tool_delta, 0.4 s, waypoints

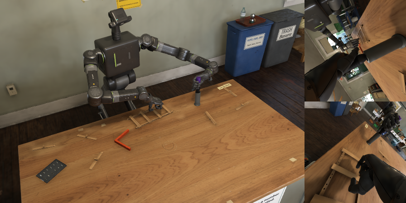R -30 1203 1520, -1 100 1, 89 0 46, 20, tips 17 22 107, 17 71 108, 6 43 74, -10 40 66, -21 39 59. L 283 1079 1574, -9 31 -94, 99 -4 -11, 0, tips 64 -96 79, 22 -58 95, 5 -49 90, -11 -45 84, -30 -58 82. Base. Camera 2001, -3 59 80, 100 5 0

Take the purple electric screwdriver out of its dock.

R500500500500500500501t500500500i500500500m500501500r500500499l499500500 L486498498500503502500t500500501i500502498m500502496r500502497l500501499 B500500500
